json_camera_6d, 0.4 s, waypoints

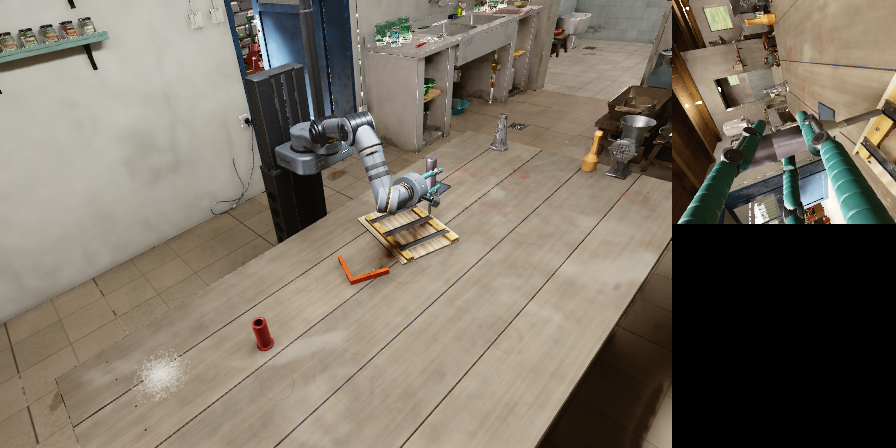R 335 -157 1374, 62 -30 72, 35 93 9, 52. Base. Camera 1657, -10 -81 -58
{"arm": {"position": [0.335, -0.157, 1.374], "rotation": [0.697, -0.197, -0.689, 0.351, 0.932, 0.089], "gripper": 0.052}, "base": [0.000, 0.000, 0.000]}

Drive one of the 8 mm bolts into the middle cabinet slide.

{"arm": {"position": [0.335, -0.152, 1.379], "rotation": [0.698, -0.195, -0.689, 0.348, 0.933, 0.089], "gripper": 0.012}, "base": [0.000, 0.000, 0.000]}
